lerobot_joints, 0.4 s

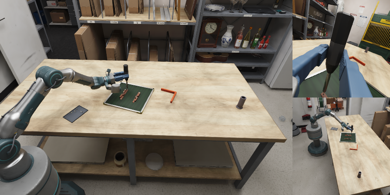R joints 28 55 77 -131 55 -34, 721 -534 158, 40 -91 2, -91 -40 0, 32. Torso joints 11. Base. Camera -473 -708 926, 77 2 -63, 3 -100 1
{"j1.pos": 27.7, "j2.pos": 55.1, "j3.pos": 76.7, "j4.pos": -130.7, "j5.pos": 55.2, "j6.pos": -34.2, "grip.pos": 36, "t1.pos": 11.4, "forward.pos": 0.0, "left.pos": 0.0, "turn_left.pos": 0.0}

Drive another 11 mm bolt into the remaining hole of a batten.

{"j1.pos": 27.7, "j2.pos": 55.8, "j3.pos": 76.9, "j4.pos": -131.2, "j5.pos": 55.9, "j6.pos": -33.3, "grip.pos": 1, "t1.pos": 11.5, "forward.pos": 0.0, "left.pos": 0.0, "turn_left.pos": 0.0}
